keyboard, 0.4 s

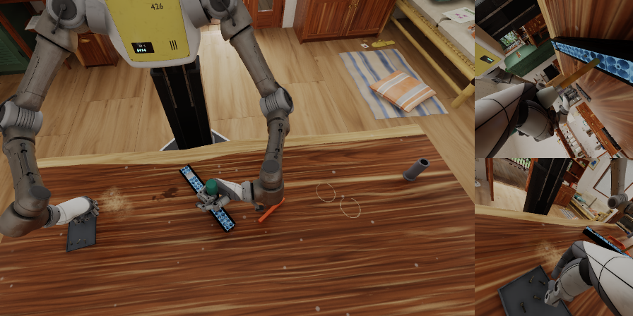R -555 834 324, -11 99 1, 71 7 70, 0, tips 18 40 122, 19 62 124, 7 47 80, -11 43 71. L -139 701 290, -77 5 -64, 64 -4 -77, 0, tips 22 -63 116, 22 -40 74, 6 -39 73, -10 -35 67. Base. Camera 869, -2 83 56, 100 2 0

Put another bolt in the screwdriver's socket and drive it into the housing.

L> f1 s1
